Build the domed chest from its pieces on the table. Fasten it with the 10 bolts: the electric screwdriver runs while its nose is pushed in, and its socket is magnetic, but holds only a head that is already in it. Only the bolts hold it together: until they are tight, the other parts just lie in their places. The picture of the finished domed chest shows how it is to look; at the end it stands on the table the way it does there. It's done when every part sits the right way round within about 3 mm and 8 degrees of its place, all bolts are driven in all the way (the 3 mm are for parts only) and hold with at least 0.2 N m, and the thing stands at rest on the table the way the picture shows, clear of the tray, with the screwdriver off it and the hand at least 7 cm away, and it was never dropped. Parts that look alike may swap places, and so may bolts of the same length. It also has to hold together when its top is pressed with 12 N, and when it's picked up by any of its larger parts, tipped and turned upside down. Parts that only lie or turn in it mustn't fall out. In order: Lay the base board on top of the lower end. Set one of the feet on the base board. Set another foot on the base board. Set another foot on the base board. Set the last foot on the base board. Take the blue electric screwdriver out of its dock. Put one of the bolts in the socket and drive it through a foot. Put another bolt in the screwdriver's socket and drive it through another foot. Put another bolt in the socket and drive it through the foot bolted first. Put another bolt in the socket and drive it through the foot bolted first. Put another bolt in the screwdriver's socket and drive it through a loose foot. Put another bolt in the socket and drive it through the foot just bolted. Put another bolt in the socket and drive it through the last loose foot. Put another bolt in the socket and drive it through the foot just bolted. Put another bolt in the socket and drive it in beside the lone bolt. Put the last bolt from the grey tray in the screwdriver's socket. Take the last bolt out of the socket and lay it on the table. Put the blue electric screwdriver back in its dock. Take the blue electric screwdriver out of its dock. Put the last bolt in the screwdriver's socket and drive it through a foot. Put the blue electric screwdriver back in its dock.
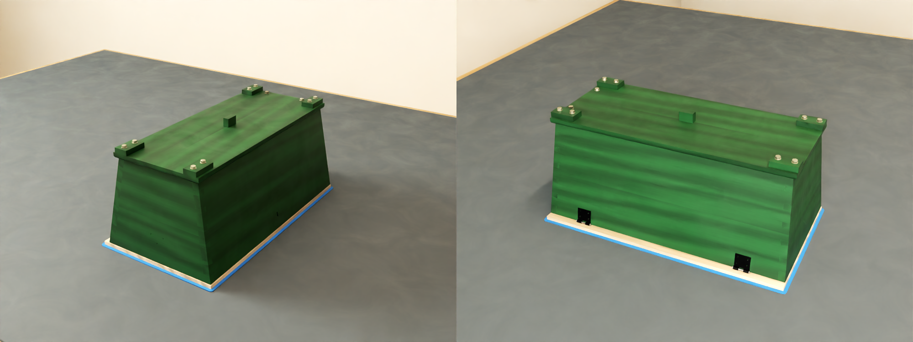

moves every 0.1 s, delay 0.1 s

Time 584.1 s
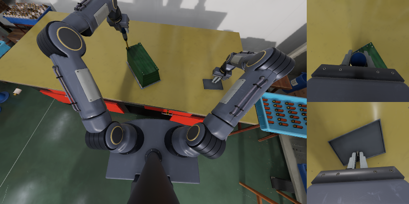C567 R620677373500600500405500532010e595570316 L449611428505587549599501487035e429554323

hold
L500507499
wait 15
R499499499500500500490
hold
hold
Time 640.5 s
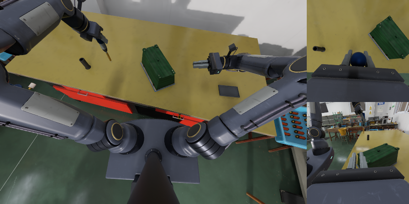C567 R553613355401515503504500600010e604554291 L430597381514587547596501471036e421535276

B515564532
B515561531
B514560531
B513556528
B512547524
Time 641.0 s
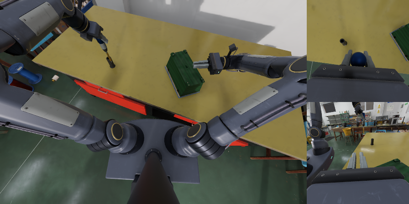C568 R547609351401516504504500600010e598550287 L424593377514587547596500471036e415531272

B510539520
B507530515
B504517509
B502506504
hold
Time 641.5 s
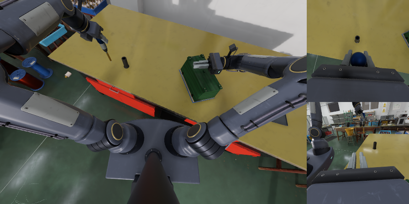C566 R553606355401516505505500600010e601547292 L430590383515587547595500469036e417528279

hold
hold
hold
hold
hold
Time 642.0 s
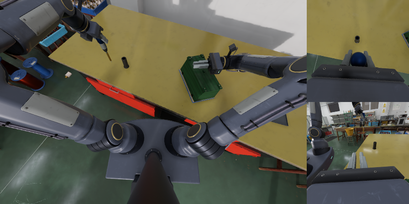C566 R553606355401516506506500600010e599547292 L430590384515587547595501469036e416528279

hold
hold
hold
hold
hold
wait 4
